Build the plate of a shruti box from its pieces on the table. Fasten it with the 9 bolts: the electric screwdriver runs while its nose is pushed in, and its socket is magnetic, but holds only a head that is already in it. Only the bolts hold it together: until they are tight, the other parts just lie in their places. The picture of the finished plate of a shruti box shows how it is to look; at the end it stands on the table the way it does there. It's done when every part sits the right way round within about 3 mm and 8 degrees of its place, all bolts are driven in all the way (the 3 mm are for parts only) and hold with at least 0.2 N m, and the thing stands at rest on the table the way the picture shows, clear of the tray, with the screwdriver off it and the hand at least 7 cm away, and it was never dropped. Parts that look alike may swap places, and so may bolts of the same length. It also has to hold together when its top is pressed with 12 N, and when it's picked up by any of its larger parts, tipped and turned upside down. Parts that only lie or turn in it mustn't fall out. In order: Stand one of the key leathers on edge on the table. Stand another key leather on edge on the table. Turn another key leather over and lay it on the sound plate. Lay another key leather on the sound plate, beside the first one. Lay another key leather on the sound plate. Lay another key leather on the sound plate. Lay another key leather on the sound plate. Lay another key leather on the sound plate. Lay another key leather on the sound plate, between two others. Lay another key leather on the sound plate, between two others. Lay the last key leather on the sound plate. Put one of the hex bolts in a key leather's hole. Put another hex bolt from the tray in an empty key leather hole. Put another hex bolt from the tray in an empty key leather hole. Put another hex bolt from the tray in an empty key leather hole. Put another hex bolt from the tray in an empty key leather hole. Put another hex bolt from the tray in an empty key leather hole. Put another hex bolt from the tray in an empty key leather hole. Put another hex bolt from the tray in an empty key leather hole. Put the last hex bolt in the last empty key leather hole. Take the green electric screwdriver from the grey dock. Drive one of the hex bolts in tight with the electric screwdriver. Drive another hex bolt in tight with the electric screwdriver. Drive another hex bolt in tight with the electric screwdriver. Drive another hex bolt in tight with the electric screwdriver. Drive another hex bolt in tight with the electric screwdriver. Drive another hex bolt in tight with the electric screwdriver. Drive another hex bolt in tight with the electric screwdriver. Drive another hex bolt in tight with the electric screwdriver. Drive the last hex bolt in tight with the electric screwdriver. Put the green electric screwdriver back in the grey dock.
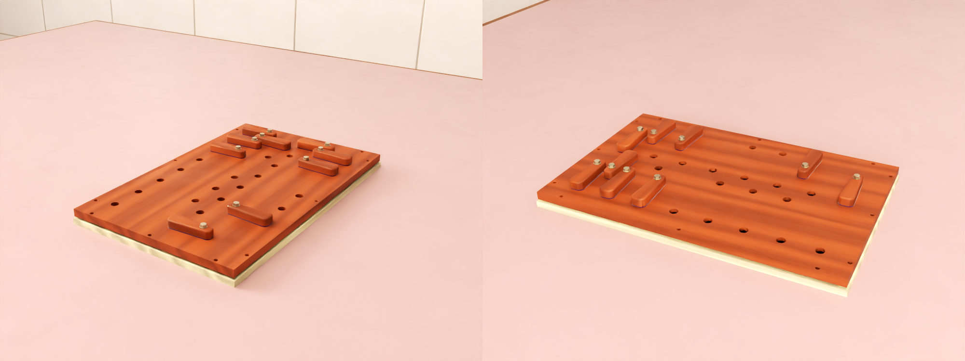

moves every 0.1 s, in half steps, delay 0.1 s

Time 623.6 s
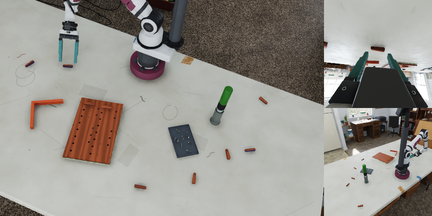C554 R422806526496570429600499494058

hold
hold
hold
hold
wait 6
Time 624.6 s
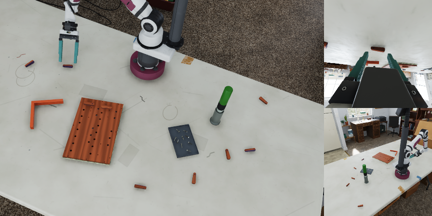C554 R422806526496570429600499494058

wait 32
R500506500
R498514498
R498520498
R498520498
R498516498
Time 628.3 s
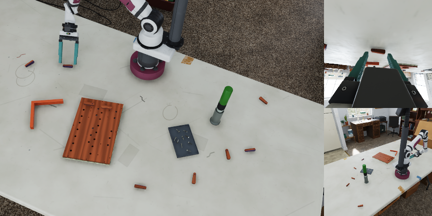C554 R422808526496570429600499494058

R500512498
R500508500
R500506500
hold
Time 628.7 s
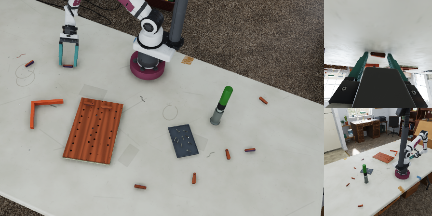C554 R422811526496570429600499494058

R500504500502500500460
R500504500502500500460
R500504500500500500460
R500504500500500500460
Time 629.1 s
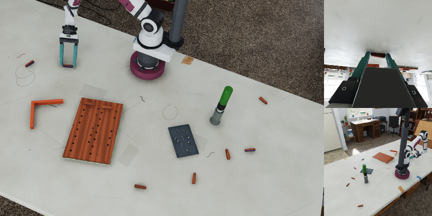C554 R422811526496570429600499494046

R500504500500500500490
R500504500502500500490
R500504500502500500490
hold
hold
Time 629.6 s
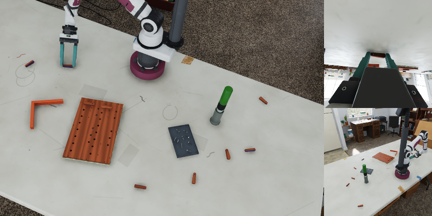C554 R422811526496570429600499494046

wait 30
R502498500
R502484500
R503466493
R511446478501496494500
R521438456503490483500
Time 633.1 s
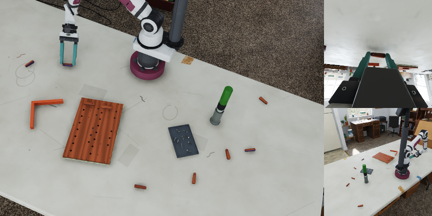C554 R422808525496571429600499494046

R534446434507482466500
R545458418513478453500
R554472410522476450500
R558482409531474452500
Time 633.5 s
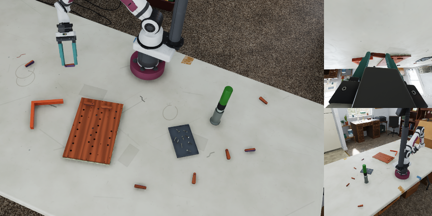C554 R427798515514573433599483502046

R560486411540474457500
R561490415547474464500
R562492419552474473500
R560494421556476483500
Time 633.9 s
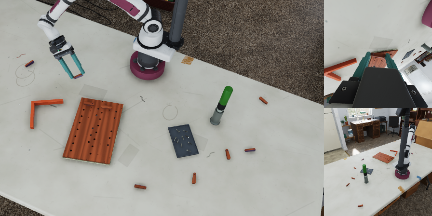C554 R439794497548578459587451509046

R560496423560476492500
R561498427561478502500
R559498429559480513500
R558500434556482521500
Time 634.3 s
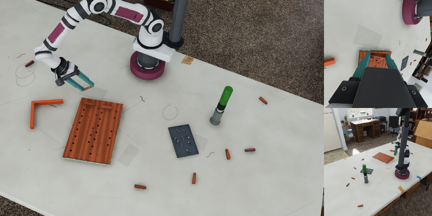C554 R454792479558581509581441499046

R558502436553484530500
R559506438549486537500
R559512440544488544500
R558522444538490546500
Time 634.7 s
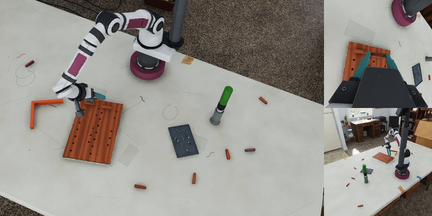C554 R464792467541580544591459490046

R553538451532492545500
R542548461523494539500
R525546478514496524500
R511534490
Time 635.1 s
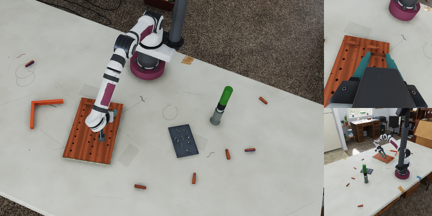C554 R477800455509572568600497491046

R502518498
R500506500
R498502500500500500500
hold
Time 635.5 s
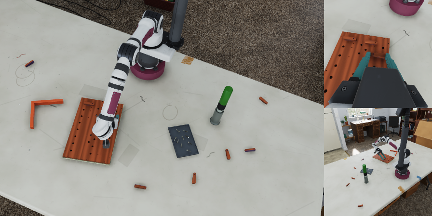C554 R478804454505571570600501492046

R500500500
hold
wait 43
R500502500
R500506502
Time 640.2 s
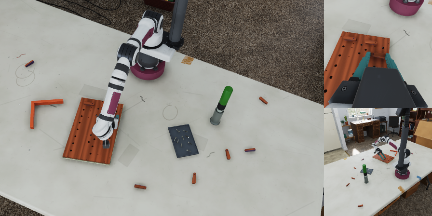C554 R478804454505571570600501492046

R500510502
R500510500
R500508500
R500506500
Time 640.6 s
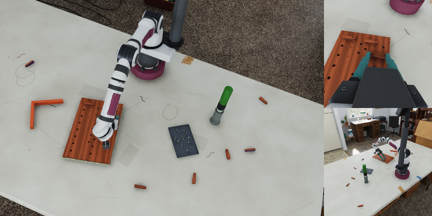C554 R478806454505571570600501492046

hold
R500502500
R500502500
hold
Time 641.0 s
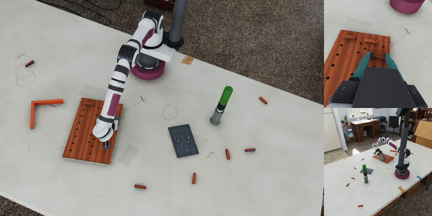C554 R478807454505571570600501492046

R500502500500500500514
R500502500500502500507
hold
R500500500500500500500
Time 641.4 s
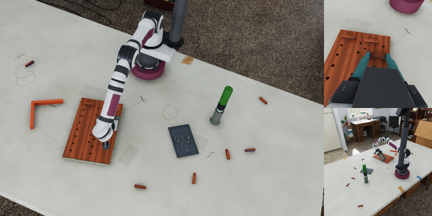C554 R478807454506571570600501491053

hold
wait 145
R500498500
R500486500
R501474496500496498500
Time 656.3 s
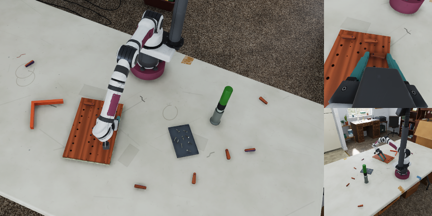C554 R478807454506571570600501491053

R503468483494486489500
R507472470486476478500
R514478459481466469500
R516486451478456465500
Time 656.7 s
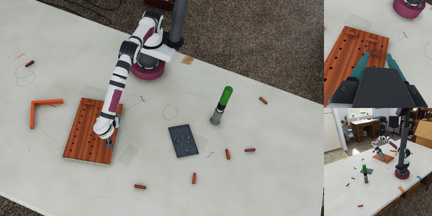C554 R479801451505574567600493501053

R518492446476452465500
R518494446476450465505
R518496448476450467500
R520498446477450469500
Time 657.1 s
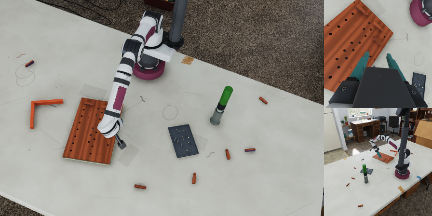C554 R482799441504583556589471536053

R519500444477448471500
R520502446477446473500
R520502446476444476500
R520500446476444478500
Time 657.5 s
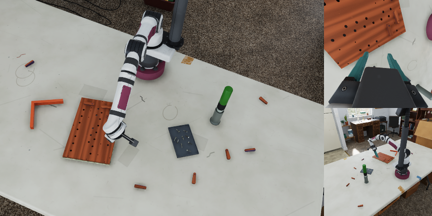C554 R486799430503590544561464571058

R520500446477444482500
R522502446477444483500
R522502446477442483500
R522502446477442485500
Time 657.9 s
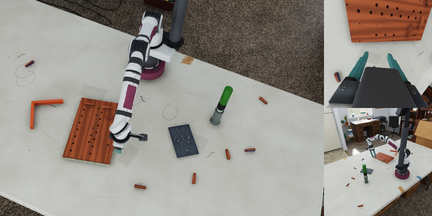C554 R490799419501596529521471593058

R524502445478440489500
R526502447478440491500
R525502445479440493500
R524502445479440495500
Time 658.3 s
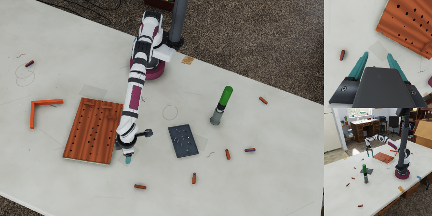C554 R495799406500599513471487595058

R524504445480440499500
R525504445478438502500
R528506447478438502500
R528506447478440504500
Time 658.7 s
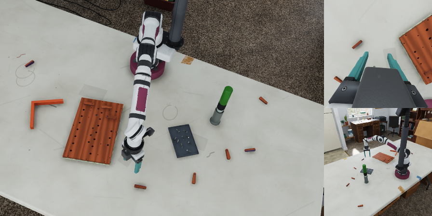C554 R501800394498600498432500574058

R528508447479440507500
R528512447479440509500
R526516449482444511500
R523518456484450511500
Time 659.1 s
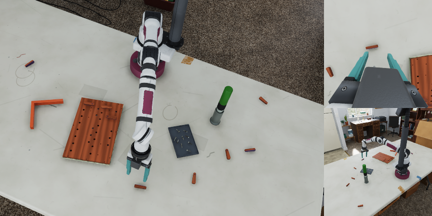C554 R506802383497599483407503537058

R517522469487466508500
R509524482491480506500
hold
R502506498
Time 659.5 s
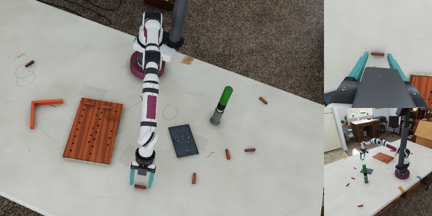C554 R509806377496597475401500516058

R500502500500500500500
R500500500
hold
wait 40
R500504500
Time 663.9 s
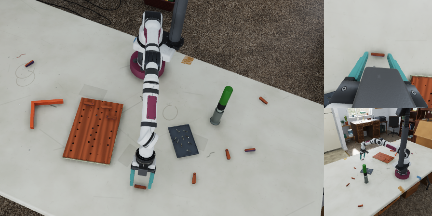C554 R510806377496597475401500515058

R500512500
R502518500
R500518500
R500516500
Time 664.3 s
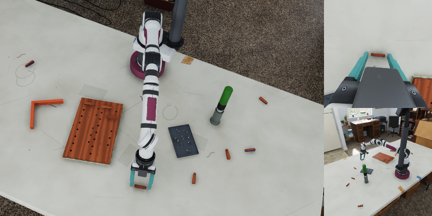C554 R510809377496597475401500515058

R500514500
R500510500
R500508500
hold
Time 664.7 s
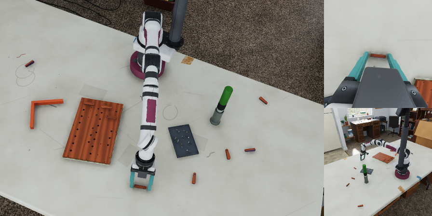C554 R510812377496597475401500515058

hold
R500500498500500500460
R500500498500500500460
R500500500500500500460
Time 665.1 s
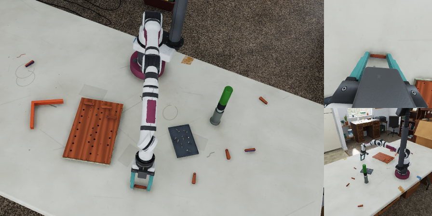C554 R510812376496597475401500515047

R500500500500500500490
R500500500500500500490
R500500500500500500490
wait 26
R500498500
R500490502
R499478504500502500500
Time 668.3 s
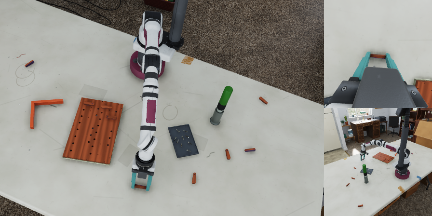C554 R510812376496597475401500515046

R499472518502512500500
R500472536504526499500
R503478556504540499500
R503486570504550499500
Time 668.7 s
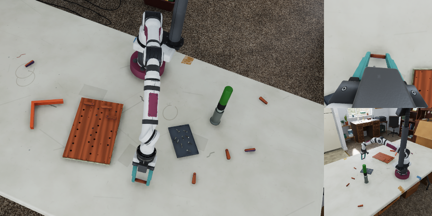C554 R510806382493597476404500528046

R502494577504554499500
R501498579504556499500
R501502579504556499500
R501504579502556502500
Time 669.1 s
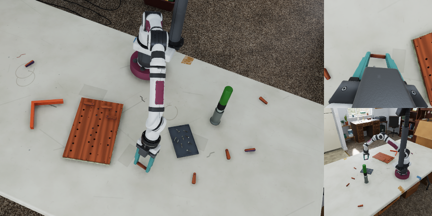C554 R510805396487597480418501558046

R502508573502552502500
R501510567500548502500
R500518553500536502500
R500524535500524502500
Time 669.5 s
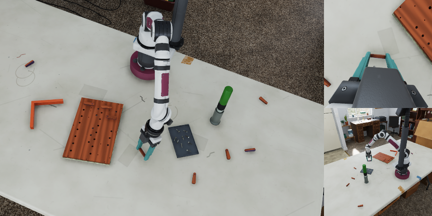C554 R510807413479597486448501585046

R499524518500514502500
R499520508
R500514502
R500508500500500500514
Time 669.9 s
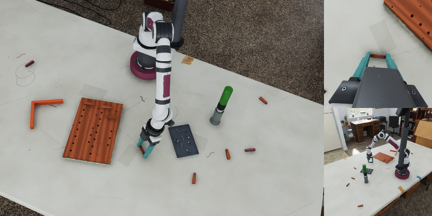C554 R510811416477597489455500590046

R500504500500500500507
R500502500
hold
hold
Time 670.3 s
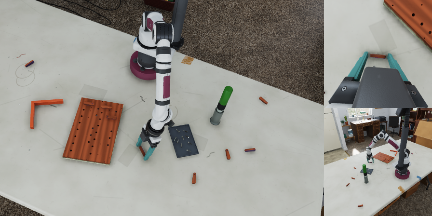C554 R510812416477597489455500590053

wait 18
R500496500
R500490500502500498500
R500486500503500493500
R500488500506500487500
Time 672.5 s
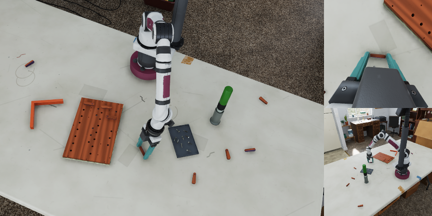C554 R510812416477597489455500589053

R498490500511500478505
R498492500517502467500
R500492500522502460500
R502490500523500452500
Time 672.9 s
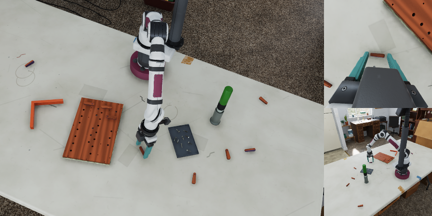C554 R510809416493600497456500590058

R502490500524500447500
R500490500526500447500
R500492500524500449500
R500494500521500456500
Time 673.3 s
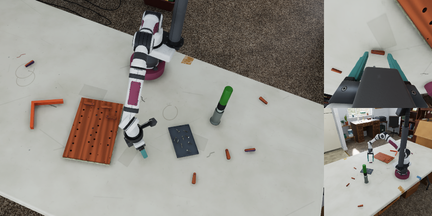C554 R511807416528595515456499590058

R500498502517502465500
R500502502510502476500
R500504502506500487500
hold
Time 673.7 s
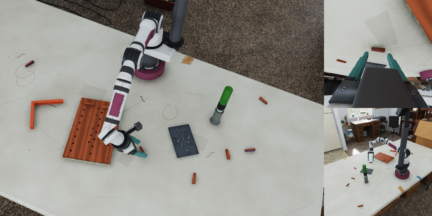C554 R511806417551582525457500590058

hold
hold
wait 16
R500508500
R500516498500498500500
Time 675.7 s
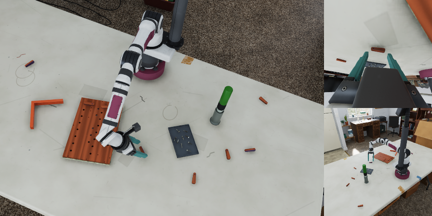C554 R511806417553581526457499590058

R500520498
R500520500
R500516500
R500512498
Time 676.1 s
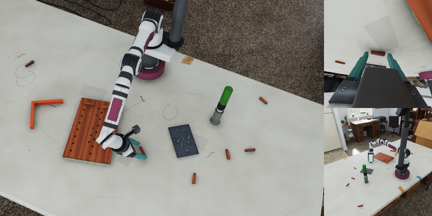C554 R511810417553581527456499590058

R500508498
R500506500
hold
R500502500500500500460
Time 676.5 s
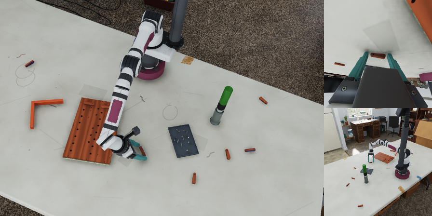C554 R511812416553581527456499590058

R500502500500498500460
R500502500500498500460
R500502500500500500460
R500502500500500500490
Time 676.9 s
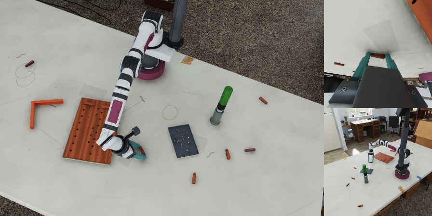C554 R511812416552581527455499589046

R500502500500500500490
R500502500500500500490
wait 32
R500492502
R498476502498498502500
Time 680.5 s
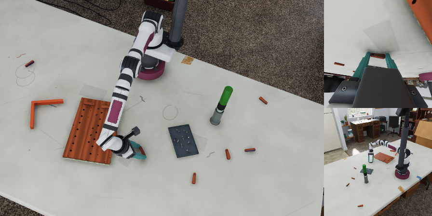C554 R511812416553581527455499589046

R487464506492490513500
R472460515486478527500
R459466523480466538500
R450474526477458542500
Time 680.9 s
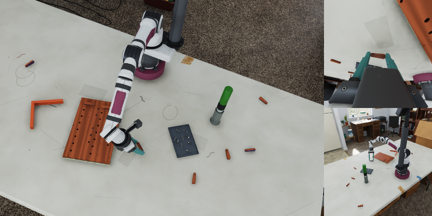C554 R507805418539589525446500584046

R444482527475454545500
R442486530475450543500
R438490532474448539500
R437492535474446537500
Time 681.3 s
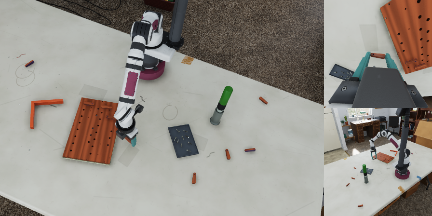C554 R495801424504599513422495562046

R433492535473446533500
R431490538470446527500
R430490540467452522500
R432492544464462514500
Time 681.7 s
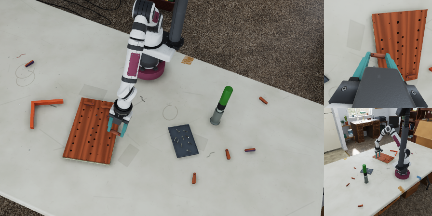C554 R481799431483598488406487531046

R440494540463472508500
R449496537462480502500
R447496537462484500500
R439494538462488500500
